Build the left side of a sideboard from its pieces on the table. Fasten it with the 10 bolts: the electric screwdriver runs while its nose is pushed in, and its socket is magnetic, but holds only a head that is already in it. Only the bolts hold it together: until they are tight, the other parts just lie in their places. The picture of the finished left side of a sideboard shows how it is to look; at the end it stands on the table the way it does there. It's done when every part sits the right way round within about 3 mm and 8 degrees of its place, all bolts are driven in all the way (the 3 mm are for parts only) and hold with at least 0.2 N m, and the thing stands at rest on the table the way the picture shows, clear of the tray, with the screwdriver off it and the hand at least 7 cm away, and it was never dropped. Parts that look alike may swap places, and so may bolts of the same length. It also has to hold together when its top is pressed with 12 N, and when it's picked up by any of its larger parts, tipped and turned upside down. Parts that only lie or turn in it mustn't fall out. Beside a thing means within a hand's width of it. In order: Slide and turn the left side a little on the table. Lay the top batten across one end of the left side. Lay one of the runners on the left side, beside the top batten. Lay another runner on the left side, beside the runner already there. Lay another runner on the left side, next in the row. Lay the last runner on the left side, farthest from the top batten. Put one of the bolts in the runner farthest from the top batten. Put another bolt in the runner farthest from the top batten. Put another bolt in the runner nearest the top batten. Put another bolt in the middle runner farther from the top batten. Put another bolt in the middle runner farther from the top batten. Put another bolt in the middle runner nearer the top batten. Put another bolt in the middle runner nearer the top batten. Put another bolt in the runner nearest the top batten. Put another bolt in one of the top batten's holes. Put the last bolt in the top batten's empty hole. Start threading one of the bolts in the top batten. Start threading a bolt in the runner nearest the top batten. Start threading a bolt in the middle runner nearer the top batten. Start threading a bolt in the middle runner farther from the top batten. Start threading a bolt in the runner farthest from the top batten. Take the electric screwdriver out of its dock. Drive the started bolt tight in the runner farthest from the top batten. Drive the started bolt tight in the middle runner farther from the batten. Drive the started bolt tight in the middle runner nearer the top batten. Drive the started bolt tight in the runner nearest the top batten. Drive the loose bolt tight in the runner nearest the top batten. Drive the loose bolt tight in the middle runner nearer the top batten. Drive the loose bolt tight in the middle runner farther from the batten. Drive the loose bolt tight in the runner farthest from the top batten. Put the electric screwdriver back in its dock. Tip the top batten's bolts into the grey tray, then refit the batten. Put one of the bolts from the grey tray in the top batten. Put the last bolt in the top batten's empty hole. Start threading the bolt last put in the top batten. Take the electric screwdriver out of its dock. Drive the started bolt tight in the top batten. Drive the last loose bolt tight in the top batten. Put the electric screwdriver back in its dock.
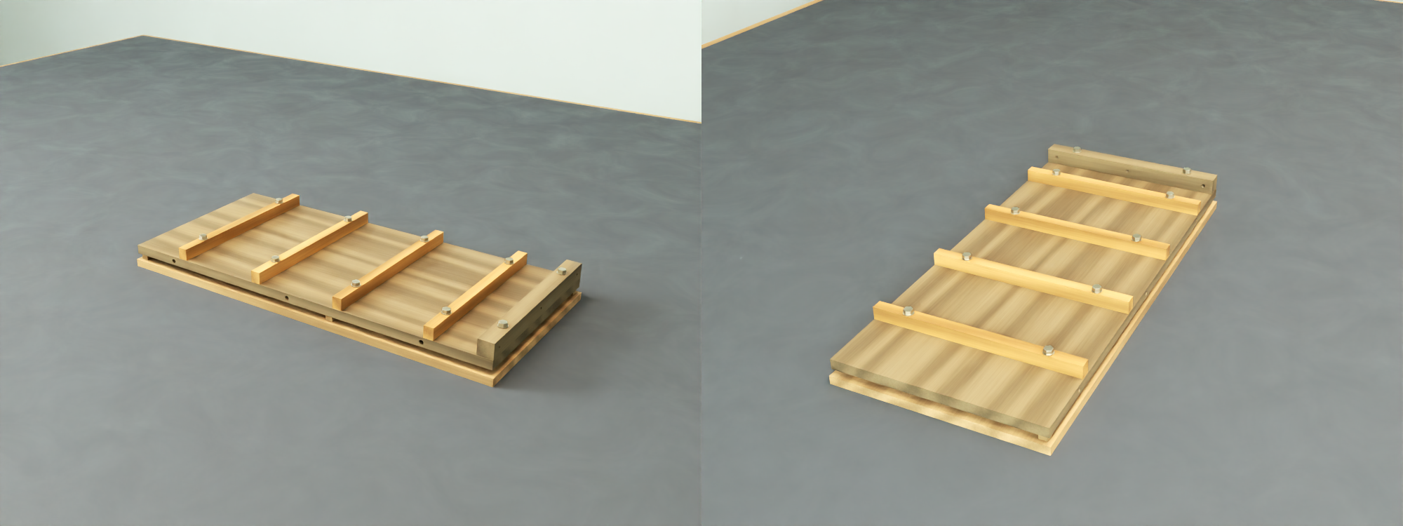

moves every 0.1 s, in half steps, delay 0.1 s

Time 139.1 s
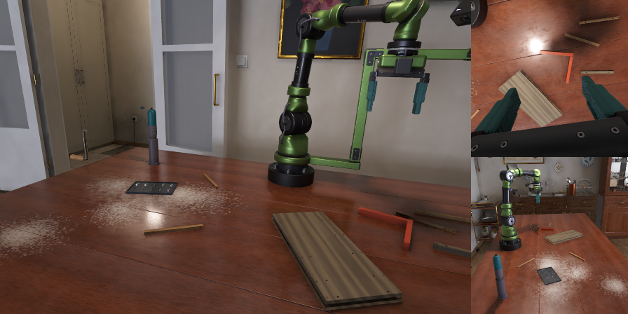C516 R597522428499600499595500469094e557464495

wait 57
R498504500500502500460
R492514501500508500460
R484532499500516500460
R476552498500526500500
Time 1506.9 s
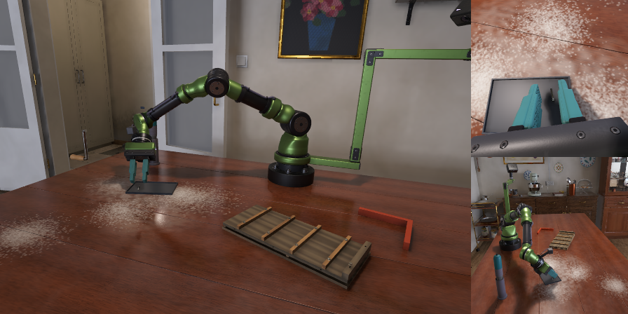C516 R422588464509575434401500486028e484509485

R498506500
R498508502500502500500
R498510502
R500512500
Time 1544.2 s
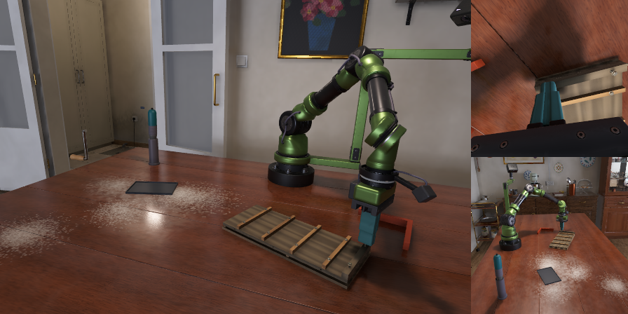C516 R570586382500600500417499443000e585493450

R500498502502514500500e490496498
R500498500500460500500
R500498500500418500500
R500498500500398500500
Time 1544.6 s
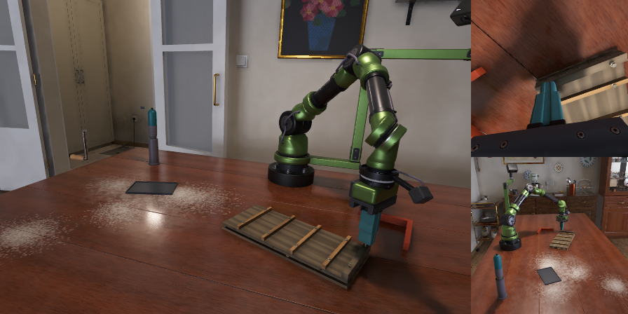C516 R570585382499600500433500426000e581491450

R500500500500396500500
R500500500500396500500
R500500500500396500500
R500498500500396500500
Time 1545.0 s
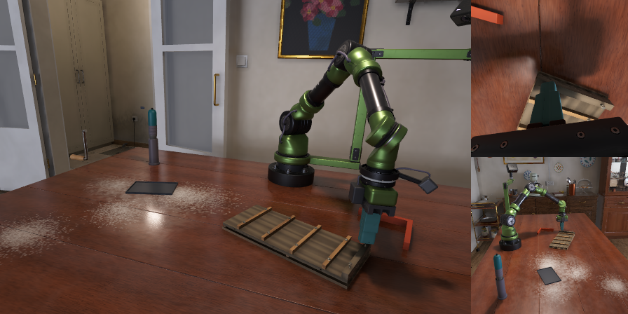C516 R570585382499600500506500400000e574488449

R500500500500398500500
R500500500500398500500
R500498500500396500500
R500498500500396500500
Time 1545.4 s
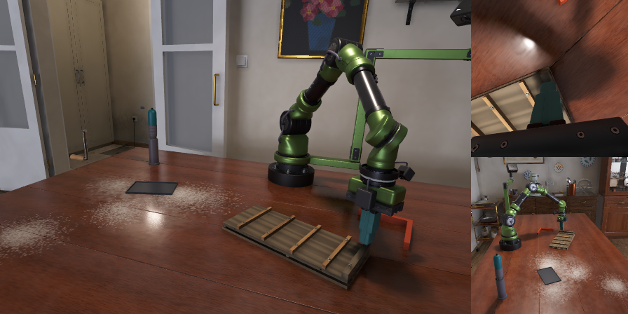C516 R570585382499600499568500427000e569487448

R500500500500396500500
R500502500502398500500
R500502498502398500500
R500500500500396500500
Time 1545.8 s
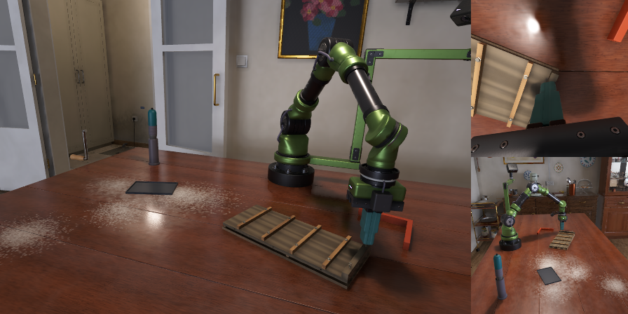C516 R571585381499600500600501507000e562487447

R498500500500396500500
R500500500500396500500
R500500500500396500500
R500500500500396500500
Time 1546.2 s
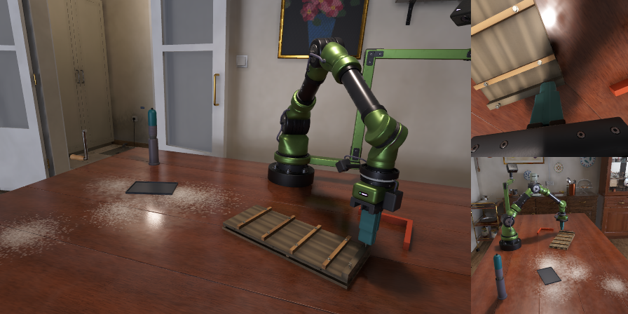C516 R571585381500600499572501570000e557487447

R500500500500398500500
R502500500500398500500
R502502500500404500500
R500504500500440500500
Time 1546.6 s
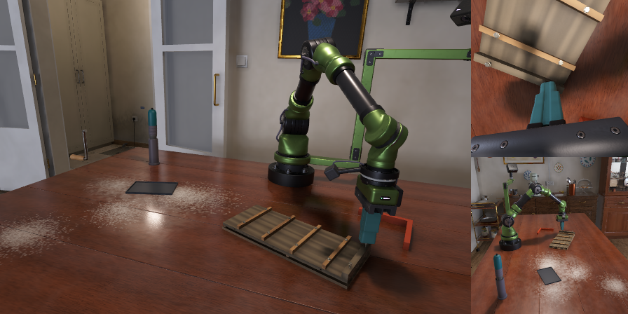C516 R571585382500600499493501600000e551488446

R498506500500480500500
R498506500
R498504500500508500500
R500504500500544500500
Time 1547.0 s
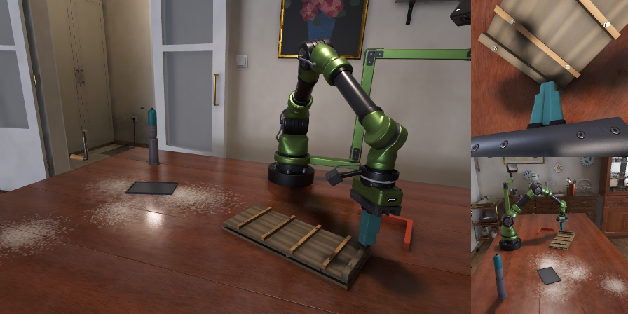C516 R570586381500600499486501599000e550488445

R500504502500584500500
R502504502502602500500
R500504502502606500500
R500506500500606500500
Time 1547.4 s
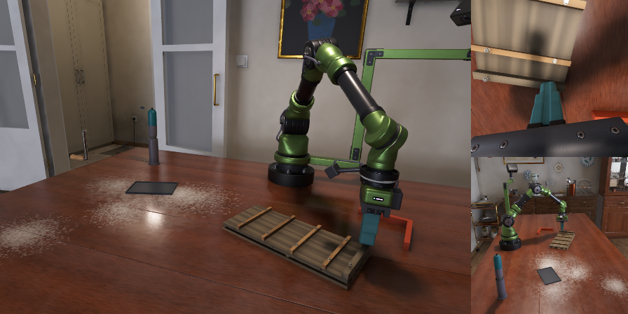C516 R570586381500600500552501585000e555487446

R500506500500606500500
R500506502500608500500
R500506502500608500500
R500506502500606500500
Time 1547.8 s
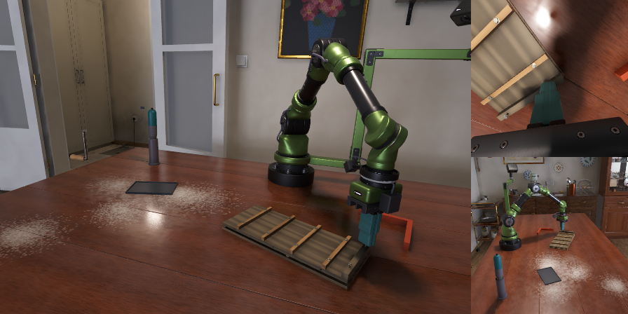C516 R570586381499600499598501522000e560487447

R500506502500606500500
R502506502500606500500e534504503
R502506502500606498500
R502506500500606498500
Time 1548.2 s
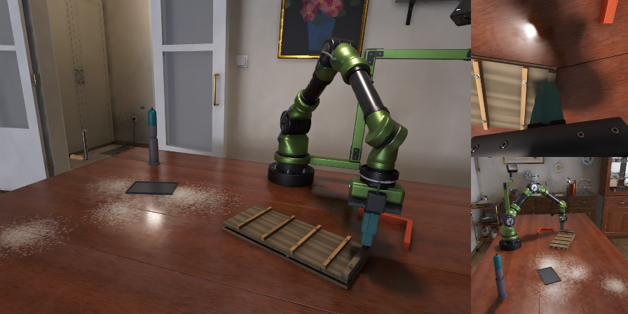C516 R570586382500600499584500446000e567487448

R502506500500606500500
R500506500500606500500
R500506500500606500500
R500506500500606500500
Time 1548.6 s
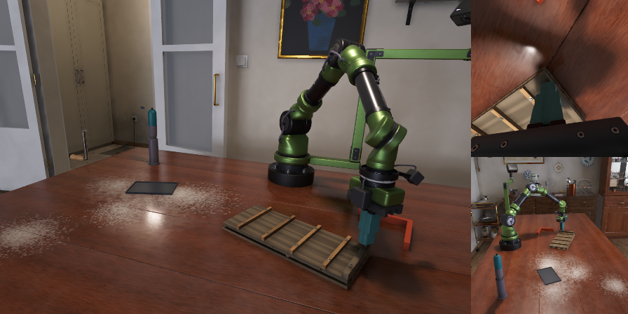C516 R570586382500600500521500402000e573488448

R500506500500608500500
R500506500500608500500
R500506500500606500500
R500506500500606500500
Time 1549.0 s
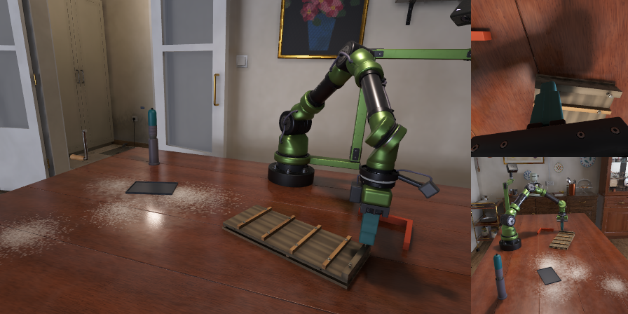C516 R570586382500600500445500417000e579490449

R500506500500600500500
R500506500500562500500
hold
R500506502500506502500
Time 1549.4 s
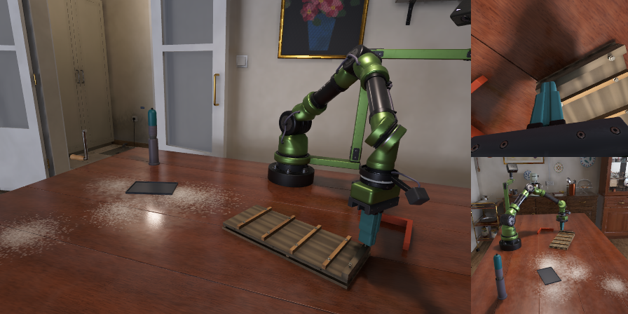C516 R570586382500600500413500450000e583492449

hold
hold
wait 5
R498506502
R497506504502500500530
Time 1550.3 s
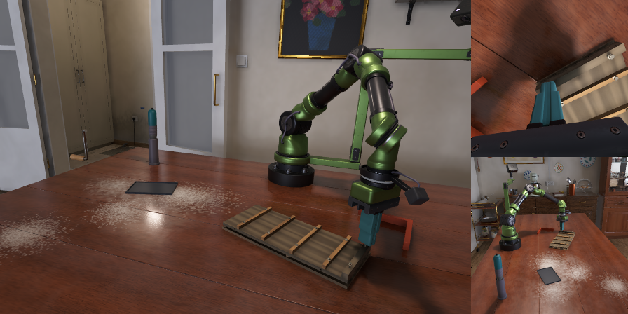C516 R570586382499600500413499451000e583492450

R497500504
R498498502
R500498500500502500500
hold
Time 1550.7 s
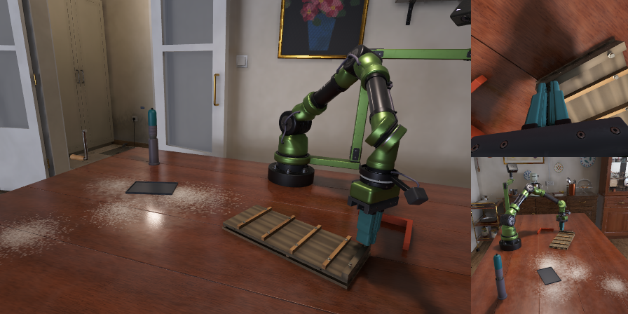C516 R570585382499600501413500451020e583492450

hold
hold
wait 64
R500496500
R500490500
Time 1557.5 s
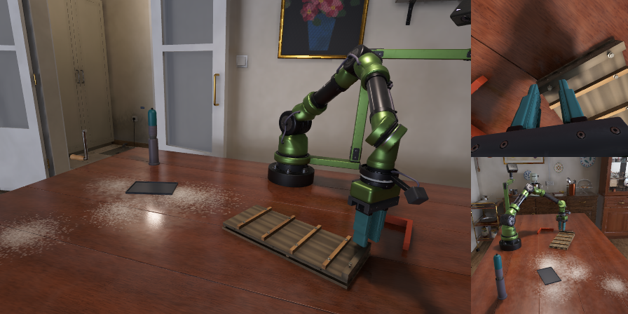C516 R570585382499600500413500451030e583492450

R493480503
R485472506500498500540
R468470513500496500540
R446468520500494500540
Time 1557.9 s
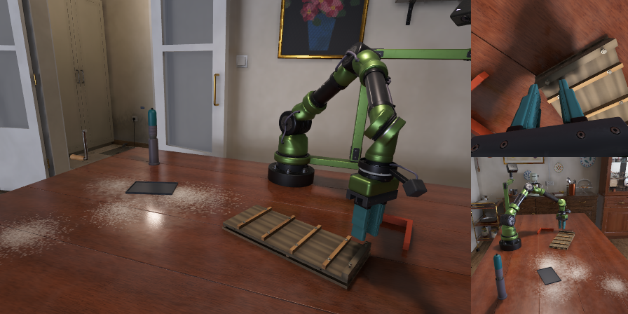C516 R568580383499600500413499450030e581488452

R427470527502492502540
R412474530502490502540
R403476533500490502529
R401474535500490502500
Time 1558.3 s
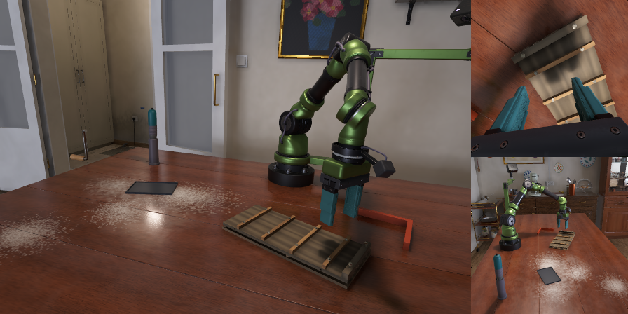C516 R553575388498600501416499446073e575483455

R401474537502490502500
R401476537502490502500e464486508
R401474535502490502500
R403472535502490502500
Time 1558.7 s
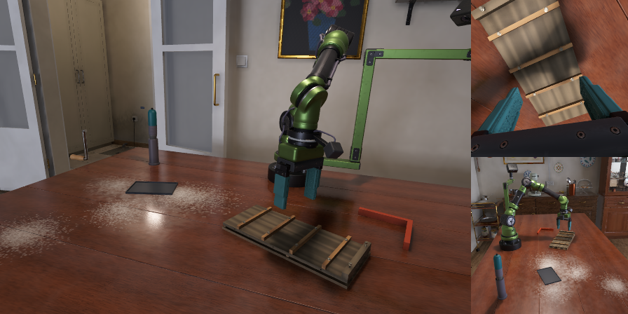C516 R529568397497600501421498438087e564478458

R403472535502490502500
R405472535502488502500
R405472535502488502500
R403474535502490502500
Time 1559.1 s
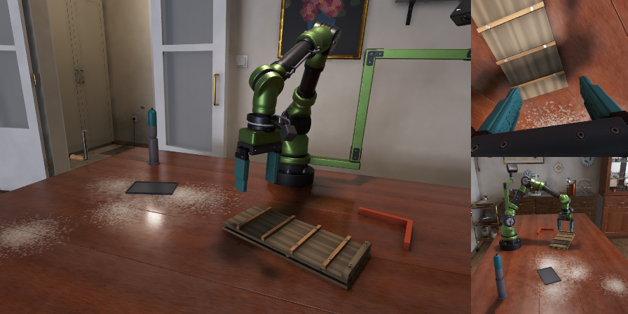C516 R510563404496600501426498433087e557476460

R404474531502490502500
R404474529502490502500
R402474531500490502500
R401474535500490502500
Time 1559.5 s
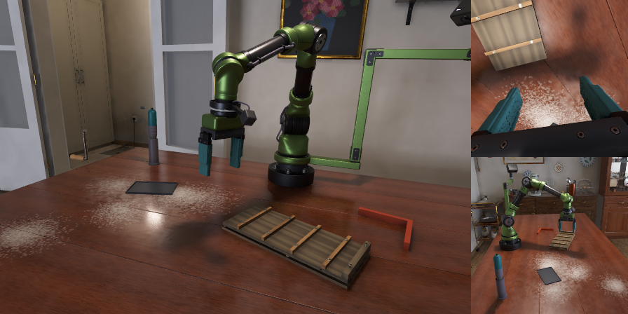C516 R486556412494600502432497426087e544477459

R403472537502490502500
R407472536502490502500
R418476545502488502500
R427482561502488502500
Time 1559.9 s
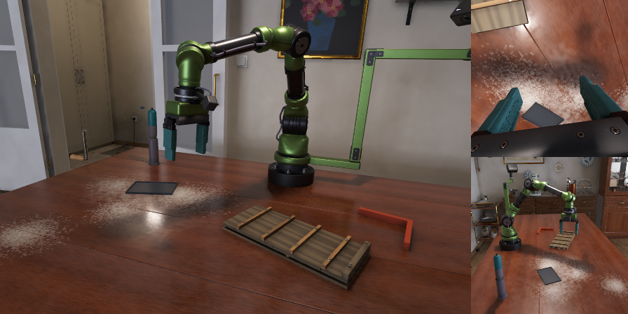C516 R465550420493600502439497421087e533480459

R441486576502490502500
R455488588502490502500
R466492596502490502500
R472494601502490502500
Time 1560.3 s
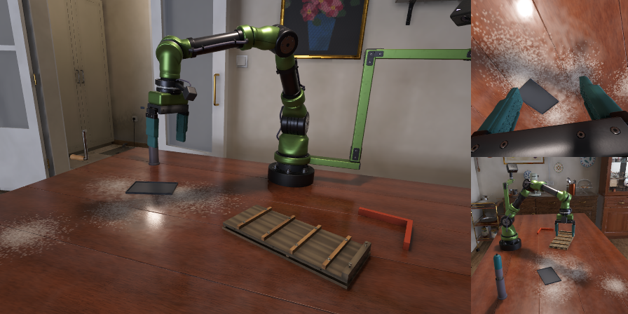C516 R453547438492600503446498416087e529477466

R475492601502490502500
R476490599502490500500
R474490599502490500500
R472490601502490502500
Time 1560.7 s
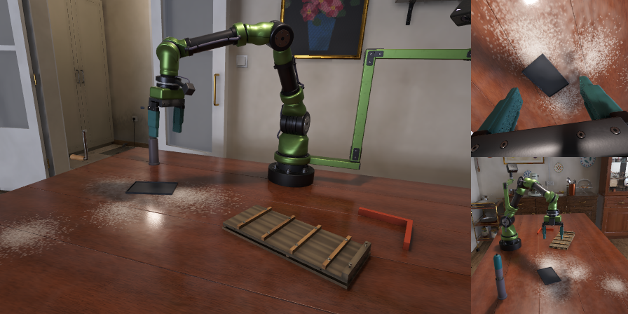C516 R447545460491600503452498412087e527473474

R471490603502490502500
R473494605502490500500
R473494603502490500500
R474492601502490502500
